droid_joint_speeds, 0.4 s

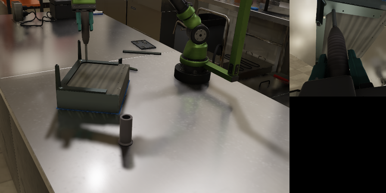R joints 22 36 -17 65 -2 111 30, 459 -175 234, 12 42 -90, -97 26 0, 37. Camera 977 1098 604, -49 -75 -44, -85 52 5

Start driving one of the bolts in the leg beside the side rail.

[0.02, 0.02, 0.02, -0.20, -0.12, 0.22, -0.02, 0.71]
